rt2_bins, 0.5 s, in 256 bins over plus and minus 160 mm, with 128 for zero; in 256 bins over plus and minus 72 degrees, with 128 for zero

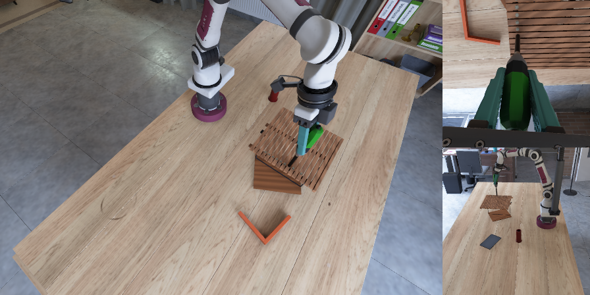R 444 -161 305, 28 -5 -96, 17 98 0, 31. Camera 410 -489 725, -28 41 -87, 82 57 0

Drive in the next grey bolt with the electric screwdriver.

0 128 128 128 128 128 128 254
